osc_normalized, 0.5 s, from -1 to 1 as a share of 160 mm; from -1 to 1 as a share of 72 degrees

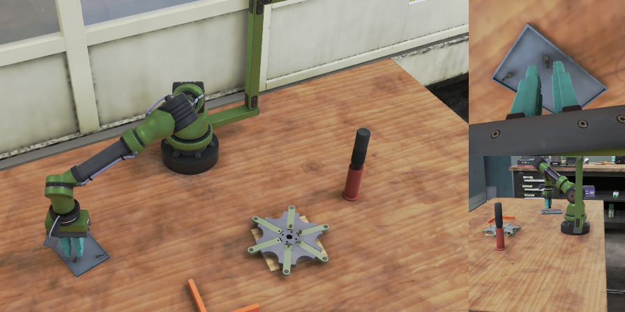R 231 -413 38, 0 0 -100, -45 -89 -1, 18. Camera 1294 -541 1290, -65 35 -68, 45 89 3

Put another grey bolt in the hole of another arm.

[0.012, -0.003, -0.122, -0.005, 0.003, -0.001, 0.70]
